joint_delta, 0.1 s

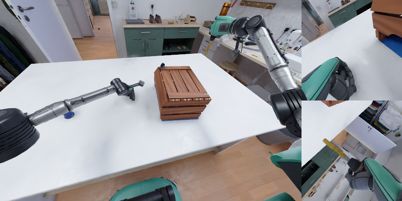R joints 73 56 -28 61 86 -38 -121, 746 -541 1112, 87 -49 -12, 47 87 -14, 0, tips 34 64 102, 20 39 66, 5 38 66, -9 34 62, -22 32 59. L joints 80 16 -88 71 45 -50 68, 635 -42 756, -2 -22 -97, -100 8 0, 0, tips 18 -40 106, 19 -52 108, 7 -44 69, -9 -40 61, -21 -40 55. Torso joints 198. Base. Head -14 37. Camera 163 -21 1243, 65 -19 -74, -23 -97 4

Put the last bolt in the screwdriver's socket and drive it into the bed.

R503500499500498497505500t500500500i501508490m500510493r499510493l499508488 L500500500501499500501500t501496498i501505497m500500497r499500497l500500498 B500500500
